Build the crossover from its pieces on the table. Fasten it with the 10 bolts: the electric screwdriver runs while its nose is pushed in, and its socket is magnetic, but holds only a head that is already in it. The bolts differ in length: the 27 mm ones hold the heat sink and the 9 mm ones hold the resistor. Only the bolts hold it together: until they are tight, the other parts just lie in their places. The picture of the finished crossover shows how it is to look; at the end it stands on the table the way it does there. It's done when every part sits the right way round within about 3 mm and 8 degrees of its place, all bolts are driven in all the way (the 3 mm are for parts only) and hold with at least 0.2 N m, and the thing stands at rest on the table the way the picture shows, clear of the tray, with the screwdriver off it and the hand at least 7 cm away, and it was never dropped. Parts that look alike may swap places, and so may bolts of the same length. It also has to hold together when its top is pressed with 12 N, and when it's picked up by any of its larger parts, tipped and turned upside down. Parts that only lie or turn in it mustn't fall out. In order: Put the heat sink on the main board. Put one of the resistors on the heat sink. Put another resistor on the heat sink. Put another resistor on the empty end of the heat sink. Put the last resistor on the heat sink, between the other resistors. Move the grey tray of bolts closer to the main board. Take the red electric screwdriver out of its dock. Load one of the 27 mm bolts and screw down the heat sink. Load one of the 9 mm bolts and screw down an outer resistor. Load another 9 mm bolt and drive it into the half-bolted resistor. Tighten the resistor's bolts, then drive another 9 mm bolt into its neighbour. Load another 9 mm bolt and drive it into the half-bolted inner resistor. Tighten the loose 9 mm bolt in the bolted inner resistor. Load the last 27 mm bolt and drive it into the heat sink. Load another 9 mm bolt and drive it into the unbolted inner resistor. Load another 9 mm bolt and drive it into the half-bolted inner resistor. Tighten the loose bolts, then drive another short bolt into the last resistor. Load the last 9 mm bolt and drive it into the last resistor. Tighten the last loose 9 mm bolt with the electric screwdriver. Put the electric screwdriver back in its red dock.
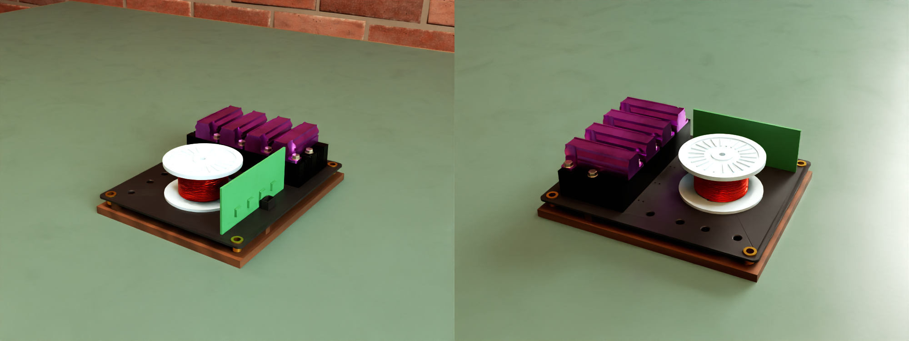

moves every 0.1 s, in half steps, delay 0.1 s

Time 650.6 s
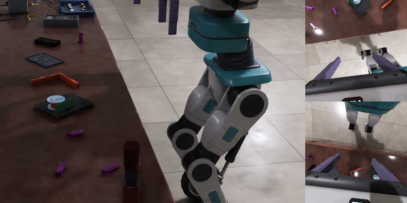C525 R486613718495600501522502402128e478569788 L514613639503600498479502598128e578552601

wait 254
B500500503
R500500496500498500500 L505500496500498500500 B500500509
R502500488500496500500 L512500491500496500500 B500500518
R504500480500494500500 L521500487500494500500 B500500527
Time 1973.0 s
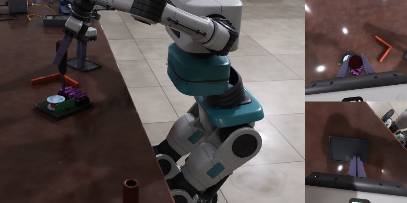C525 R432690738490599494572503431002e477632800 L424649649459591500504502600037e497586588

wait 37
R500496500 L502500501
R500486500 L502504501
R499466493496508500500 L502508501
R499450486489520496500 L503516499
R500448463479538488500 L501518498
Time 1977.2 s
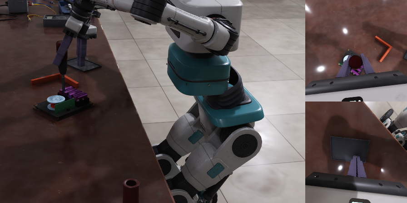C525 R432687737490599493570502429002e476631800 L424649649459591500504502600037e497586588

R501452436468556483500 L500514500
R500462420462566477500 L500514500
R500470413460570469500
R499478410461568463500
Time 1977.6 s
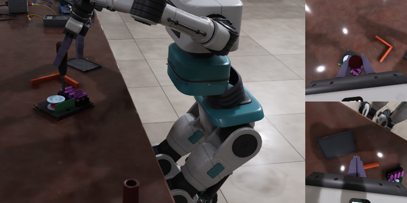C525 R433677724496596474537477410002e475630798 L424650649459591500504502600037e497586588

R502484410463566459500e494516490
R501488407466564454500
R502488405466560449500 L501512498
R501490402466556445500
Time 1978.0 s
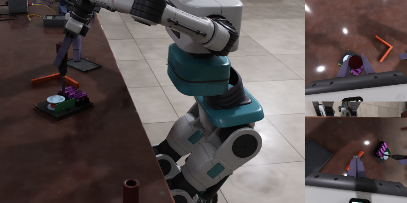C525 R434672702505585448478450416002e472634795 L424650649459591500504502600037e497587588

R501492402468554441500 L501514498
R502494401471550436500
R505496400470544433500
R508502399471538432500 L500512500
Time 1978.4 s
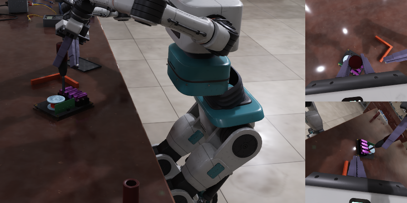C525 R434668676515563424422460452002e470645786 L424651649459591500504502600037e497587588

R509506400474534431500
R512514413482524446500 L500510500
R510524432489514466500 L502508501
R507524454494506483500 L502504501
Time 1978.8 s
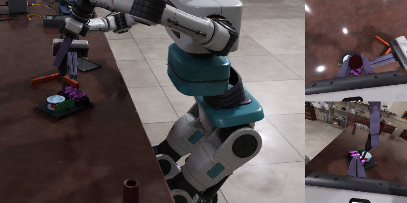C525 R435668657520542412404492474002e469653778 L424651649459591500504502600037e497587588

R506518473 L501500498
R502512488 L501500498
R500510496
R500508500
